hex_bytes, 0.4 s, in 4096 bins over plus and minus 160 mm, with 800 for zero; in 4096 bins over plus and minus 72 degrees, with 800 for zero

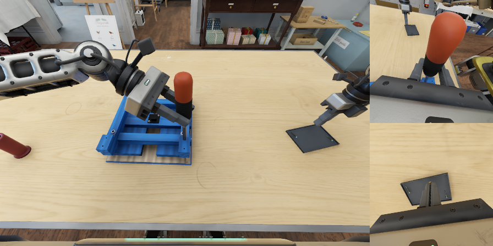R 490 406 323, -9 100 0, 98 9 19, 2. L 3 249 221, 85 48 -23, -26 0 -97, 36. Base. Head 0 52. Camera 454, 0 79 62, 100 0 0

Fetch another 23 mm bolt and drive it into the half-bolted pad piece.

99043F72099489C658FF87F37FF806800800800C2F800800800800800
